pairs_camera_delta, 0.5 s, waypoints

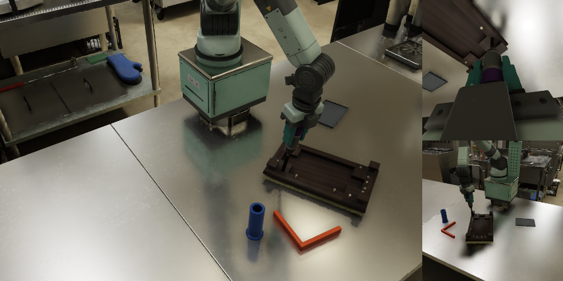R 227 -10 1073, -6 66 74, -88 32 -35, 33. Camera 882, 0 -76 -65

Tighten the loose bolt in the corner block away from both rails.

position x=-2 y=-4 z=+4 rotation rx=-1.4 ry=+0.6 rz=+0.0 grip=-33
